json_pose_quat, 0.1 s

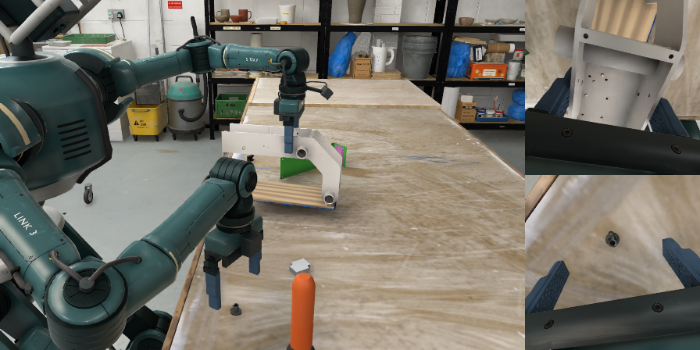R 422 -132 65, 0 0 -100, 49 87 0, 110. L 519 302 188, 0 1 -100, -17 -99 -1, 74. Base. Camera 509 -793 560, -5 92 -39, 100 6 0
{"right": {"position": [0.422, -0.132, 0.065], "rotation": [0.002, -0.255, -0.967, 0.002], "gripper": 0.110}, "left": {"position": [0.519, 0.302, 0.188], "rotation": [0.003, -0.996, 0.084, -0.002], "gripper": 0.074}, "base": [0.000, 0.000, 0.000]}

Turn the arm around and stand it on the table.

{"right": {"position": [0.421, -0.132, 0.067], "rotation": [0.001, -0.255, -0.967, 0.001]}, "left": {"position": [0.516, 0.303, 0.188], "rotation": [0.003, -1.000, 0.023, -0.002], "gripper": 0.064}}
